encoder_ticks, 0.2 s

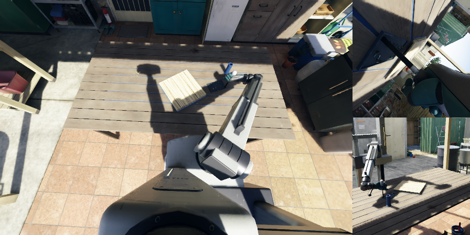R joints 36 69 267 75 -107 149, 703 -203 121, 78 62 -5, -62 77 -17, 0, tips 35 65 101, 19 32 74, 5 29 74, -8 26 69, -19 27 71. Torso joints 690. Base. Camera 10 172 884, 36 1 -93, 3 -100 0
2457,2834,267,2896,833,3746,0,35,65,101,19,32,74,5,29,74,-8,26,69,-19,27,71,690,0,0,2048

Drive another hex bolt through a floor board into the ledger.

2458,2838,275,2892,832,3747,0,35,67,101,19,32,73,5,29,75,-9,29,55,-17,26,48,690,0,0,2048
